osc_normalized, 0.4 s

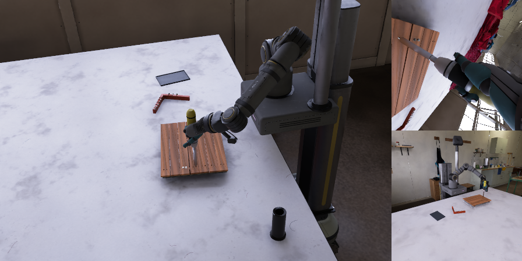R 441 230 934, 12 -89 -44, 97 19 -12, 0, tips 57 80 65, 18 26 66, 4 23 54. Base. Camera 575 1418 1802, -10 -80 -59, -98 18 -6

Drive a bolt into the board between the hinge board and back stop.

[0.007, -0.002, -0.012, 0.000, 0.000, 0.000, 1.00, 0.000, 0.000, 0.000, 0.000, 0.000, 0.000, 0.000, 0.000, 0.000, 0.000, 0.000, 0.000]
